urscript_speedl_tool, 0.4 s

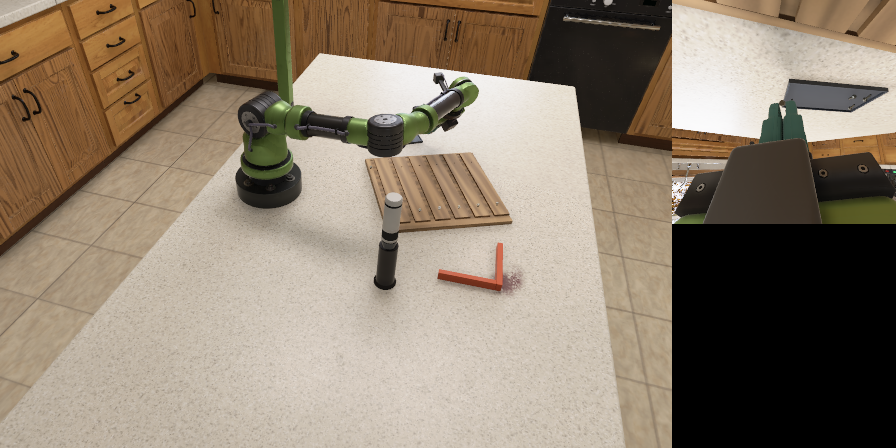R 280 709 1242, -18 79 59, -87 15 -46, 6. Camera 772, 1 66 75, 100 -1 0

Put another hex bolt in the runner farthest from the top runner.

speedl(in_tool([0.106, -0.036, -0.076, -0.23, 0.93, -0.26]), a=5)
rq_move(255)
